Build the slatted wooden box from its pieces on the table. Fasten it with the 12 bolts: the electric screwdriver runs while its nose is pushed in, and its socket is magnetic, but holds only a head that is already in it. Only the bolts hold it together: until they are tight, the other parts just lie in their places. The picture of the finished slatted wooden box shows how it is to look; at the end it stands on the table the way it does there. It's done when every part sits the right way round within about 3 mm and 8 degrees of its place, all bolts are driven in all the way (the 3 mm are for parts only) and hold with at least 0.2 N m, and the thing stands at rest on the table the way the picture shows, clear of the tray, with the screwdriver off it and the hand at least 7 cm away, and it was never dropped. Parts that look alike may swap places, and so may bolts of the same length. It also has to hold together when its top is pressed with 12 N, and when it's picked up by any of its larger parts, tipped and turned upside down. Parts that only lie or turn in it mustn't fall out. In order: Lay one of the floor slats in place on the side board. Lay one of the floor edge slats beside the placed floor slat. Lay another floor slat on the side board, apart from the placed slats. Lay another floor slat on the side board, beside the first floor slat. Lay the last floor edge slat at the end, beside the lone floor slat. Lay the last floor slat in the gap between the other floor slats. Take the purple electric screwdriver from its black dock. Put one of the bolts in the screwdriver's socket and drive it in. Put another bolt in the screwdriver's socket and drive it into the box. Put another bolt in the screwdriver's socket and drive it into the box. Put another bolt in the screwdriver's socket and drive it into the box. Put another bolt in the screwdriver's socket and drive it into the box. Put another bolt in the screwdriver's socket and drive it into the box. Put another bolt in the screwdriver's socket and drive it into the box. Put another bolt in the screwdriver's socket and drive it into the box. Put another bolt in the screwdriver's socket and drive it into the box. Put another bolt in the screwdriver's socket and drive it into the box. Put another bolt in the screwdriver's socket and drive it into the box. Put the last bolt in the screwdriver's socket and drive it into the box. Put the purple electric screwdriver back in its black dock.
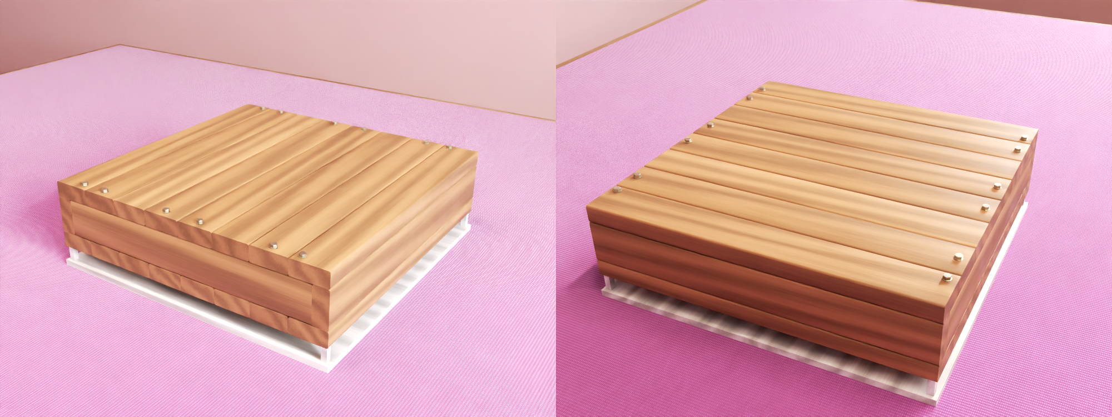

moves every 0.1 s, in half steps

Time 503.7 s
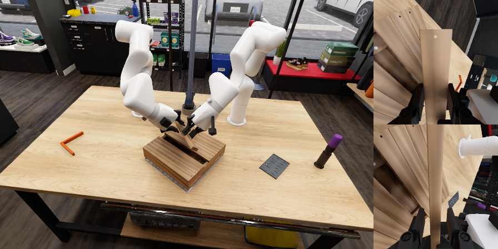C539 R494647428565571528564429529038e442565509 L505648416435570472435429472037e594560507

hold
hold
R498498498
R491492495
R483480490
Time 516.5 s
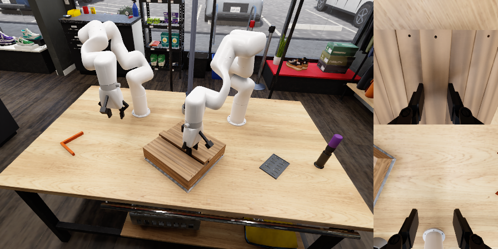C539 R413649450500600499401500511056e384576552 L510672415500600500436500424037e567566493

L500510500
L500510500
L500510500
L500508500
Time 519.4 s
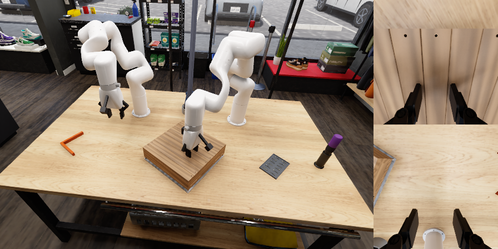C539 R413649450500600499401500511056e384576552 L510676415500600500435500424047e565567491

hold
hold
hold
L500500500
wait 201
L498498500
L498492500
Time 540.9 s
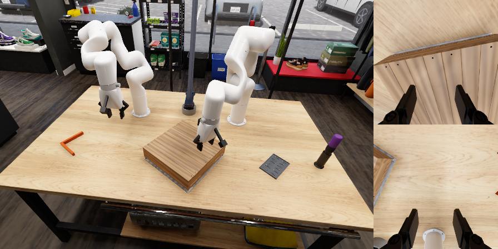C539 R413649450500600499401500511056e384576552 L525664415495600506421500438062e577562497

L612492494515542508500
L610488497515542507500
R500500500 L616486494517542506500
L610486499517542506500
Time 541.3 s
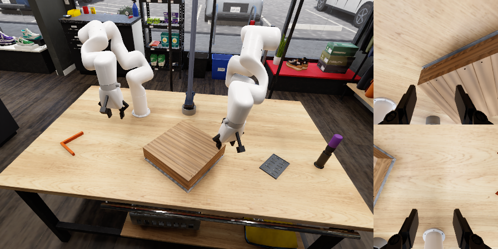C539 R413649450500600499401500511056e384576552 L548661414493598518406500465062e582562498

L613490500519542504500
L612486498516542502500
L615488500518544500500
L615488500518544498500
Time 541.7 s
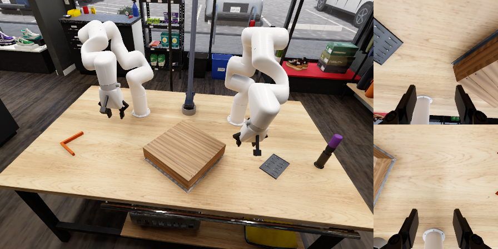C539 R413649450500600499401500511056e384576552 L575658414499595533400500499062e583562494

L609492501518544498500
L612490498518542496500
L616488496517542494500
L608490493517544494500
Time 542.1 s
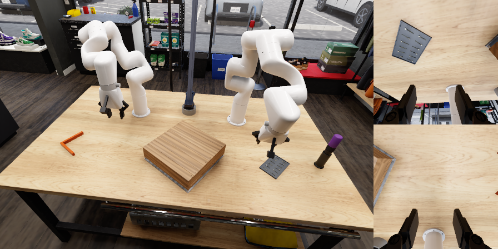C539 R413649450500600499401500511056e384576552 L599656414513590542405500530062e583564488

L610490493515544492500
L610490493515542490500
L612488490515542490500
L614488492515544488500e499506486
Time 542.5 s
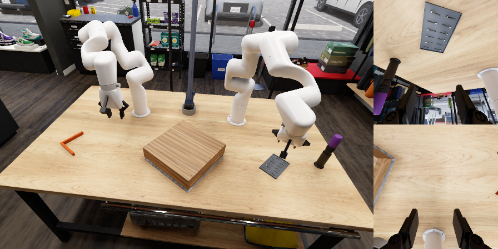C539 R413649450500600499401500511056e384576552 L622654412531584546418499557062e583566483

L616486494513544487500
L618486492511544487500
L620490492511544487500
L614490490508544485500
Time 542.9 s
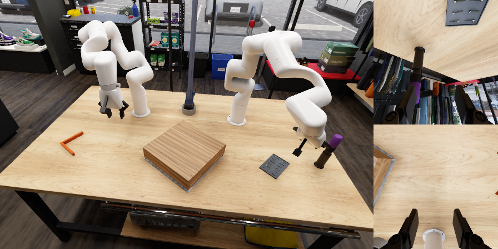C539 R413649450500600499401500511056e384576552 L646651411551576540439499579062e585567482

L602492493507540485500
L582494493505532487500
L556496496503524492500
L532498497501516494500
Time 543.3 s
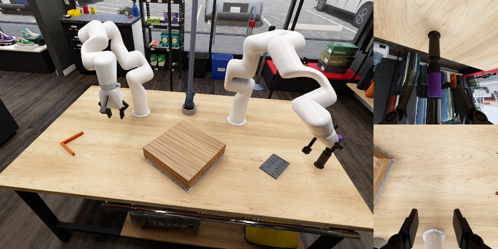C539 R413649450500600499401500511056e384576552 L662650410563571532456499590062e587566483

L518498500500508496500
L502500496
hold
hold
hold
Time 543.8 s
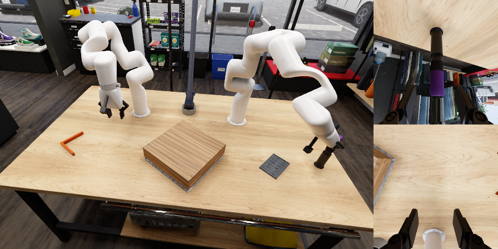C539 R413649450500600499401500511056e384576552 L663649410565570530458500591062e588566484

hold
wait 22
L502502502500500498500
L504510504503500492500
L511522509508500483500
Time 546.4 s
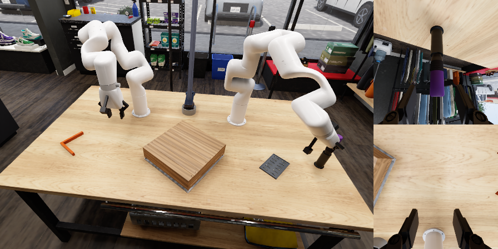C539 R413649450500600499401500511056e384576552 L664650410566568530458500591062e588566483

L517536512515502468500
L528544517518500458500
L530556519521500454500e457550420
L534558521523500451500
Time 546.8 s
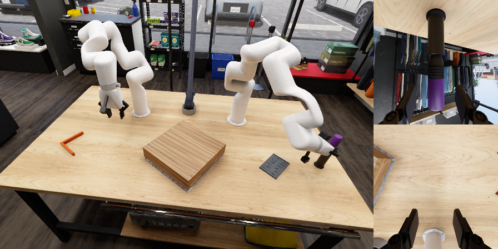C539 R413649450500600499401500511056e384576552 L670661414583541538458500591062e582573471

L534550521520502460500
L536540518513502469500
L540524518506500481500
L538516516
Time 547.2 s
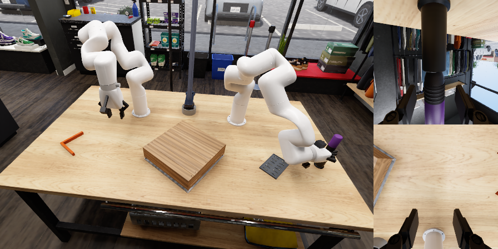C539 R413649450500600499401500511056e384576552 L677668418589521541459500591062e577584459

L536506516
L528508517
L517506510
hold
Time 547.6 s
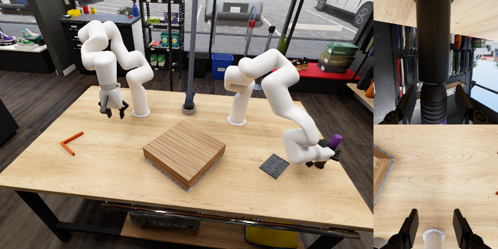C539 R413649450500600499401500511056e384576552 L682669420589521541458500591062e579585458

L502500502
L500500498500502500460
L500500500500500500460
L500500500500500500460
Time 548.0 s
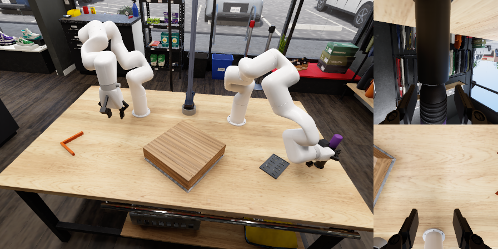C539 R413649450500600499401500511056e384576552 L682669421589521540459500591056e579585458

L500500498500500500460
L500500500500500500460
L500500500500500500460
L498502504502500500464
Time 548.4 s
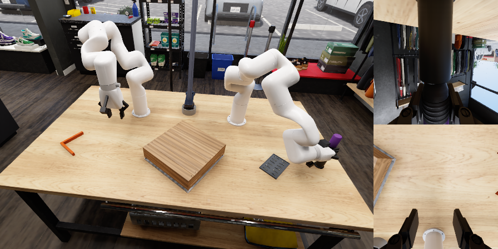C539 R413649450500600499401500511056e384576552 L683669420589521540459501591037e579585458

hold
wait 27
L498500504
L500494504
L500484504
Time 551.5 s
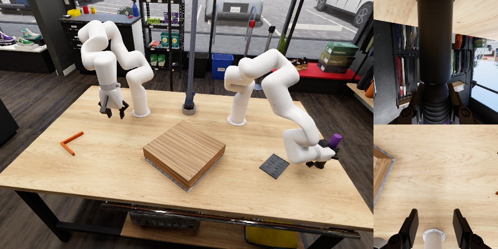C539 R413649450500600499401500511056e384576552 L683669420589520540459500591036e579585458

L500466504
L502450500
L502436500
L502428504
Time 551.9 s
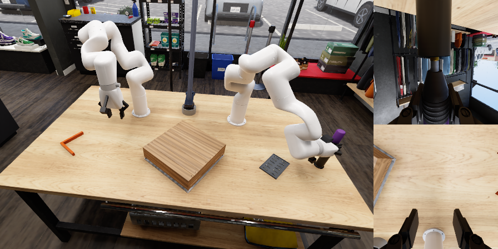C539 R413649450500600499401500511056e384576552 L683660420589520540459500591036e580580463

L500426504
L498428502
L490436499496496502500
L478442498493492507500
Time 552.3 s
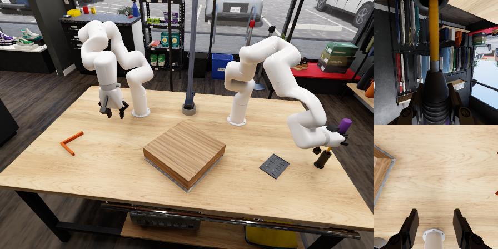C539 R413649450500600499401500511056e384576552 L682646421589522541458500591036e581573472

L456454499485486514500
L436468501476480519500
L410482501466472524500
L390490501461464528500
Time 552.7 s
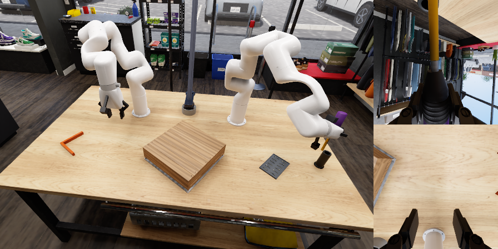C539 R413649450500600499401500511056e384576552 L670638421579539547446509584036e583567481

L377496501459460530500
L380498503461456530500
L382502504467454530500
L380502503469452531500
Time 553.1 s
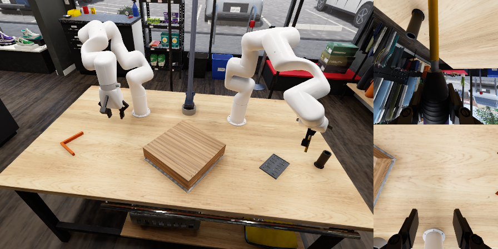C539 R413649450500600499401500511056e384576552 L645638422553567551422516560036e585564488

L379502501473450531500
R502500500500500500505 L381498498475448529500
R510496499500496500500 L383498500479448528500
R522490496498490500500 L382498504483446530500
